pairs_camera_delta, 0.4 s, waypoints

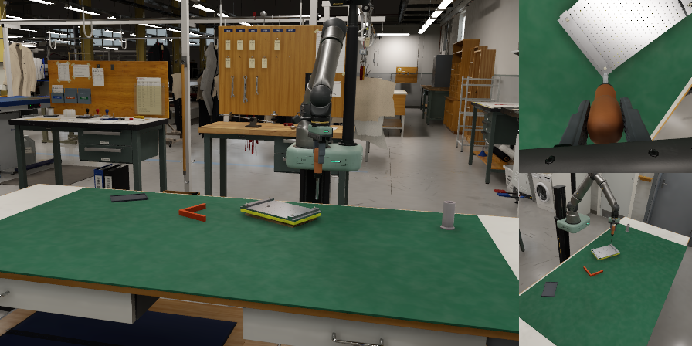R 213 -50 1838, -1 98 19, -28 -19 94, 35. Base. Camera 532, 1 -98 -20

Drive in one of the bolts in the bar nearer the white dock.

position x=-1 y=+3 z=+0 rotation rx=+0.1 ry=+0.0 rz=-0.1 grip=-34
